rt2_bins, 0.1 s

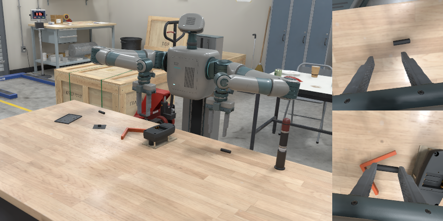R 499 -9 120, -1 0 -100, 4 100 0, 51. L 450 413 100, 1 -1 -100, -4 100 -1, 64. Camera 1917 1129 730, -78 -54 -31, -58 81 3

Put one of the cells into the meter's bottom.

0 133 145 130 128 128 128 167 126 135 121 128 128 129 127
